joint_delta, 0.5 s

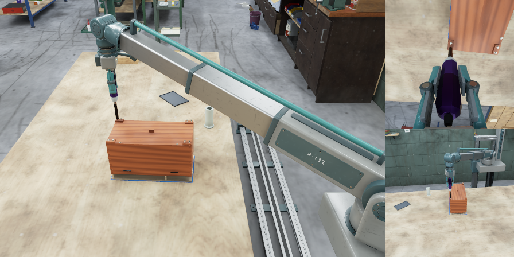R joints 37 103 260 260 -1 -103 -41, 812 -574 324, 0 -2 -100, -6 100 -2, 29. Torso joints 605. Base. Camera 537 598 899, -2 -84 -55, -100 2 0

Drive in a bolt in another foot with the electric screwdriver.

R500496499499501502500471
